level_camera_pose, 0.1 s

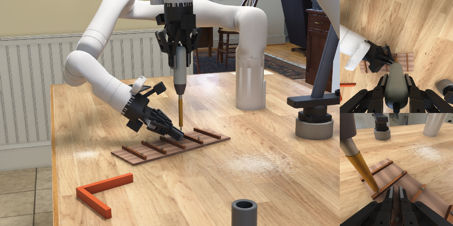R 0 420 1311, 82 57 -10, -12 0 -99, 10. L 20 226 1346, 0 100 1, 84 0 55, 36. Camera 450, -1 27 96, 100 3 0
R500605578582557490488500401010 L505557586500600501584500555036

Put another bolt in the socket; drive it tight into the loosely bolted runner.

R500606578581557490488500401010 L505557586500600501584500555026
